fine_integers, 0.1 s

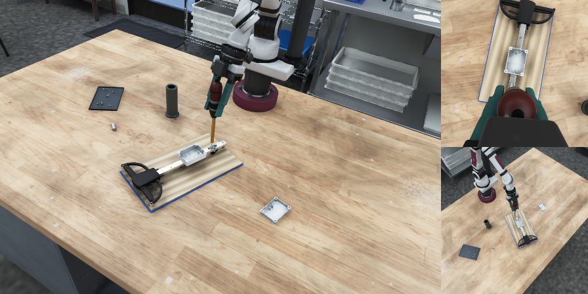R 364 21 929, 34 -9 -94, -27 -96 0, 32. Camera 1030 378 1448, -68 -33 -66, -50 86 8
36386,2068,92941,30159,-4100,5525,3186

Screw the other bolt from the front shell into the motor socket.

36385,2069,92741,30162,-4095,5522,14
